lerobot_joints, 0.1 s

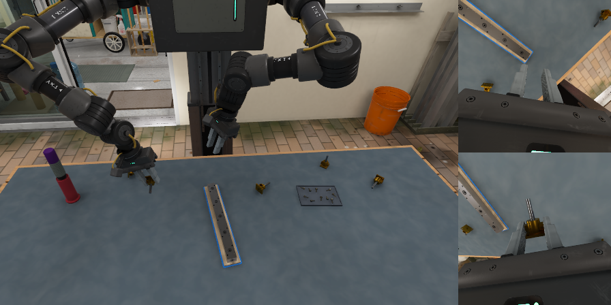R joints 73 42 -121 110 -37 -17 -26, 387 -218 117, 0 30 -95, -11 -95 -30, 30. L joints 76 8 -107 118 -61 -26 -43, 337 -8 206, 0 -29 -96, -83 -54 17, 26. Torso joints 901. Camera 1056 -33 777, -77 8 -64, 10 100 1
{"right_j1.pos": 72.7, "right_j2.pos": 42.0, "right_j3.pos": -120.7, "right_j4.pos": 110.1, "right_j5.pos": -36.6, "right_j6.pos": -16.9, "right_j7.pos": -26.3, "right_grip.pos": 27, "left_j1.pos": 76.1, "left_j2.pos": 8.3, "left_j3.pos": -107.5, "left_j4.pos": 118.0, "left_j5.pos": -61.1, "left_j6.pos": -26.0, "left_j7.pos": -43.0, "left_grip.pos": 23, "t1.pos": 900.9}

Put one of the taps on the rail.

{"right_j1.pos": 73.8, "right_j2.pos": 42.6, "right_j3.pos": -119.3, "right_j4.pos": 110.2, "right_j5.pos": -31.0, "right_j6.pos": -11.1, "right_j7.pos": -44.2, "right_grip.pos": 1, "left_j1.pos": 77.5, "left_j2.pos": 17.5, "left_j3.pos": -101.6, "left_j4.pos": 118.3, "left_j5.pos": -57.3, "left_j6.pos": -20.3, "left_j7.pos": -36.7, "left_grip.pos": 23, "t1.pos": 901.0}
